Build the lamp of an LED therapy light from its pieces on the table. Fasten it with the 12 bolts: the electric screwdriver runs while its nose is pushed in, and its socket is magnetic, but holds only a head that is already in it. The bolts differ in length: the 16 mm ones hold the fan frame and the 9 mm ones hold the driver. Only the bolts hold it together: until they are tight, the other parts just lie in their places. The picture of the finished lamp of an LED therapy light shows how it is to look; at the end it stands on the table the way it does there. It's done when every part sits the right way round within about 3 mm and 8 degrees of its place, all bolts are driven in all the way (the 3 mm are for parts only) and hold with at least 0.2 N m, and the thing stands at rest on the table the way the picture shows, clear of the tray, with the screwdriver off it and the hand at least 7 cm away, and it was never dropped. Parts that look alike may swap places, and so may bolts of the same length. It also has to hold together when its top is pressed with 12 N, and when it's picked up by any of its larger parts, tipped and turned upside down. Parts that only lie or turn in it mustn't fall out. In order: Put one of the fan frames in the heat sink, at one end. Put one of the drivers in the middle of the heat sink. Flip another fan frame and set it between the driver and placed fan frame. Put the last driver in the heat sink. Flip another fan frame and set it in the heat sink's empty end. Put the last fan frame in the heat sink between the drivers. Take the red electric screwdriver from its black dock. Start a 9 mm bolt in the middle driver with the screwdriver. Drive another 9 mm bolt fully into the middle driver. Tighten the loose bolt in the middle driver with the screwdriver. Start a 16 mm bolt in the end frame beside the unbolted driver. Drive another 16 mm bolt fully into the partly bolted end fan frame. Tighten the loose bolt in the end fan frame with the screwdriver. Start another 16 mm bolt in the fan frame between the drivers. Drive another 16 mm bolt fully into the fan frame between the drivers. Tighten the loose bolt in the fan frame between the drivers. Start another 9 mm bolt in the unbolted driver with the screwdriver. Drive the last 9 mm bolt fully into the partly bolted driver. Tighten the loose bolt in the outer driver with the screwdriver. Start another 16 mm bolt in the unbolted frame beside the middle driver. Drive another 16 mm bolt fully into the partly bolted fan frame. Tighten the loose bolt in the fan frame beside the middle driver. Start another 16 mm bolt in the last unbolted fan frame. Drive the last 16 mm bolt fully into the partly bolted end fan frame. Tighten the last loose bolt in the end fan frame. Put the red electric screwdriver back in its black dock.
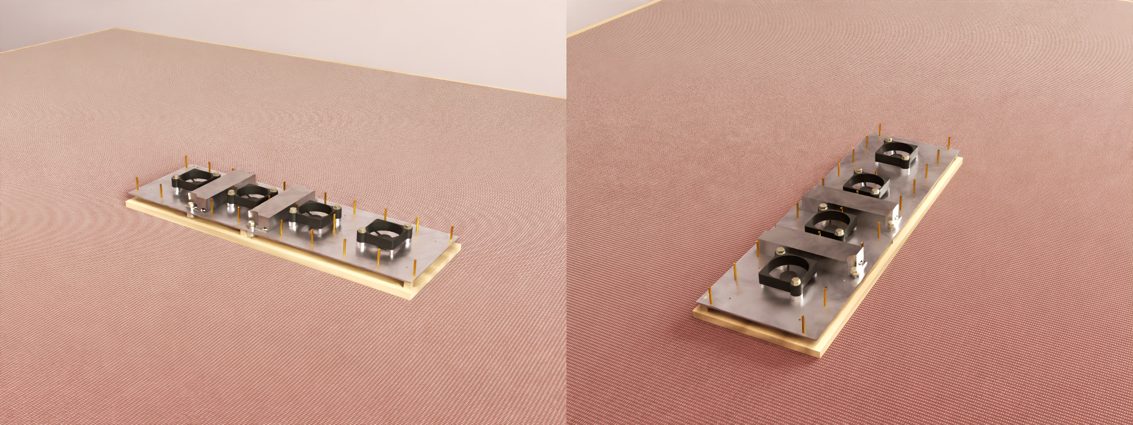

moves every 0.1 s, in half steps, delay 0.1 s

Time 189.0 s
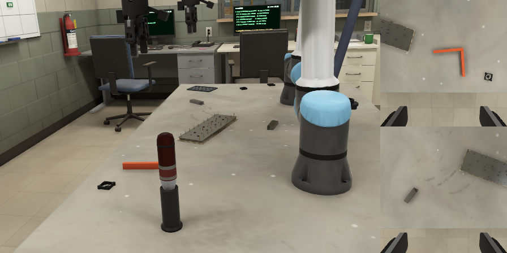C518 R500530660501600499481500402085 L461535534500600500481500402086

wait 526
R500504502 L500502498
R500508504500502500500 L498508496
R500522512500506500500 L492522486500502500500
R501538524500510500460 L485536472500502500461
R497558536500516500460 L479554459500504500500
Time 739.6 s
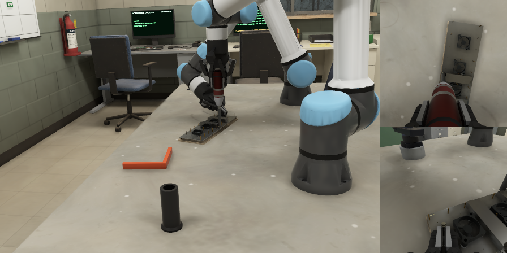C518 R529609629555550433422500437002 L521571591500600500407500536037

hold
hold
hold
hold
hold
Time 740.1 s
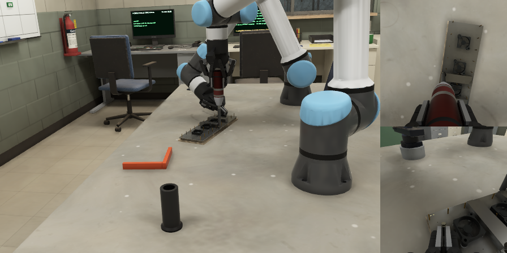C518 R529609629555550433422500437002 L521571591500600500407500536037

hold
hold
hold
hold
hold
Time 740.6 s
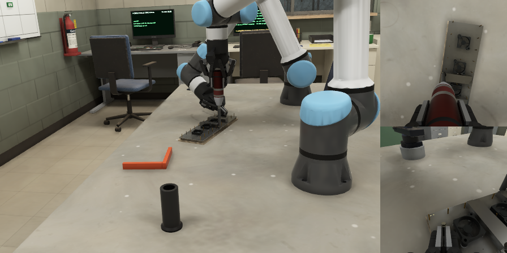C518 R529609629555550433422500437002 L521571591500600500407500536037

hold
hold
hold
hold
hold
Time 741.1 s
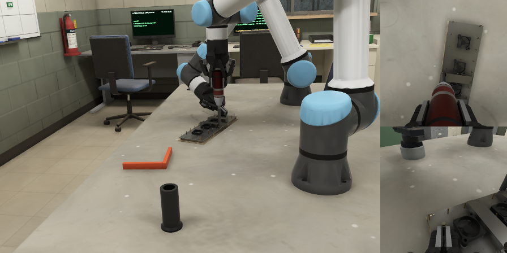C518 R529609629555550433422500437002 L521571591500600500407500536037

hold
hold
hold
hold
hold
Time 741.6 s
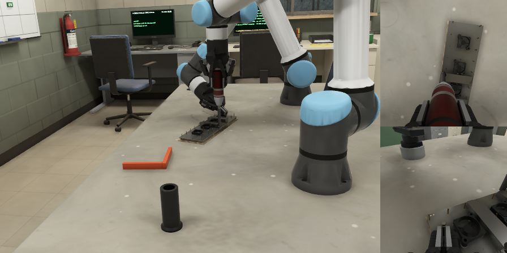C518 R529609629555550433422500437002 L521571591500600500407500536037

hold
hold
hold
hold
hold
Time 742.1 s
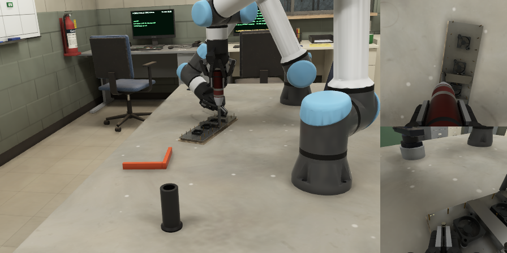C518 R529609629555550433422500437002 L521571591500600500407500536037

hold
hold
hold
hold
hold
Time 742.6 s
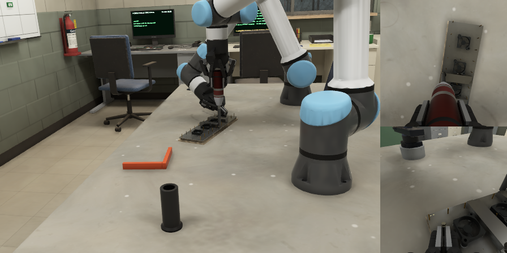C518 R529609629555550433422500437002 L521571591500600500407500536037

hold
hold
hold
hold
hold
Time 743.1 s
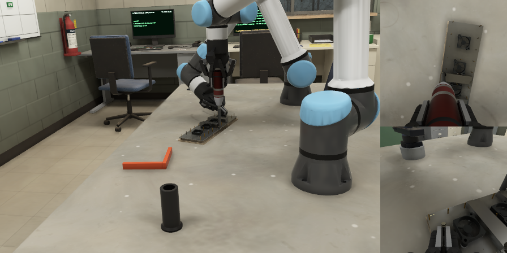C518 R529609629555550433422500437002 L521571591500600500407500536037

hold
hold
hold
hold
hold
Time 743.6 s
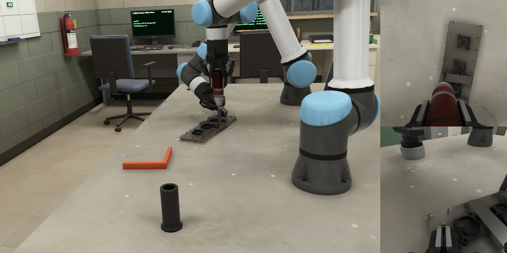C518 R529609629555550433422500437002 L521571591500600500407500536037

hold
hold
hold
hold
hold
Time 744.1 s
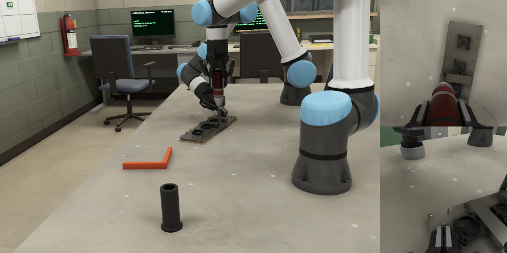C518 R529609629555550433422500437002 L521571591500600500407500536037

hold
hold
hold
hold
hold
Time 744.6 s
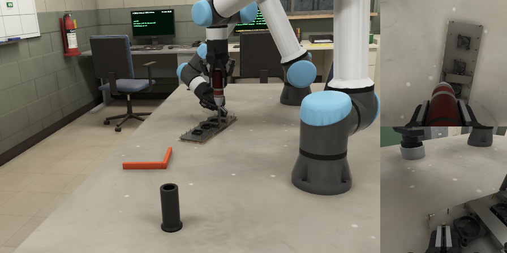C518 R529609629555550433422500437002 L521571591500600500407500536037

hold
hold
hold
hold
hold
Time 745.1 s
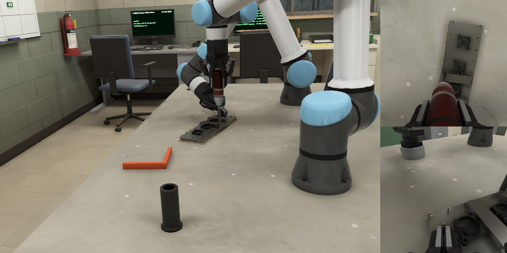C518 R529609629555550433422500437002 L521571591500600500407500536037

hold
hold
hold
hold
hold
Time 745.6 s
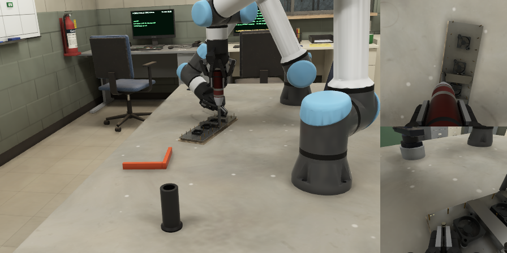C518 R529609629555550433422500437002 L521571591500600500407500536037

hold
hold
hold
hold
hold
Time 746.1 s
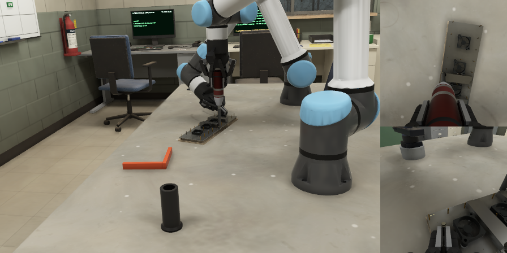C518 R529609629555550433422500437002 L521571591500600500407500536037

hold
hold
hold
hold
hold
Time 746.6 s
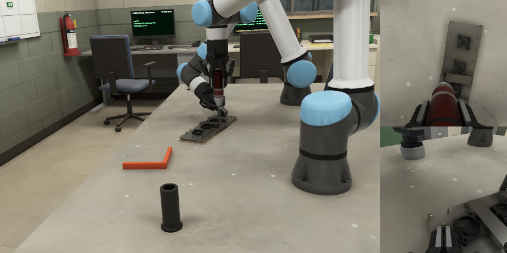C518 R529609629555550433422500437002 L521571591500600500407500536037

hold
hold
hold
hold
hold
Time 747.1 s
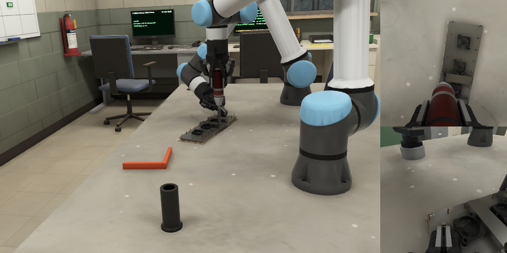C518 R529609629555550433422500437002 L521571591500600500407500536037

hold
hold
hold
hold
hold
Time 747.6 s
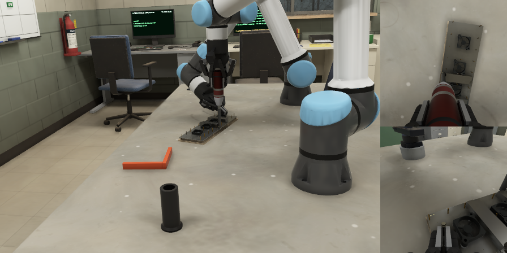C518 R529609629555550433422500437002 L521571591500600500407500536037

hold
hold
hold
hold
hold
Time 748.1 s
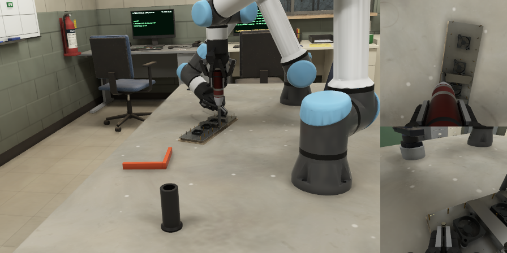C518 R529609629555550433422500437002 L521571591500600500407500536037

hold
hold
hold
hold
hold
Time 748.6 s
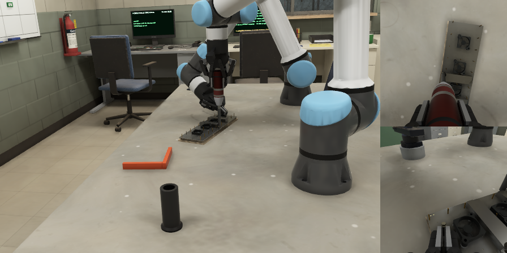C518 R529609629555550433422500437002 L521571591500600500407500536037

hold
hold
hold
hold
hold
